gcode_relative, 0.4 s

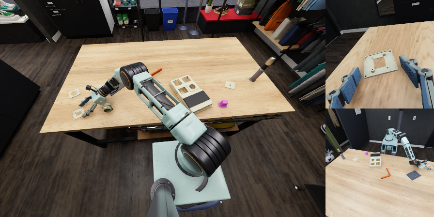R 402 640 778, -38 83 -42, 91 41 0, 87. Base. Camera -14 128 1428, 50 -5 -87, -9 -100 0

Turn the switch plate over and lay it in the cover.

G91 G1 X0.0 Y0.0 Z1.4 A0.0 B0.0 C0.0 S66.4
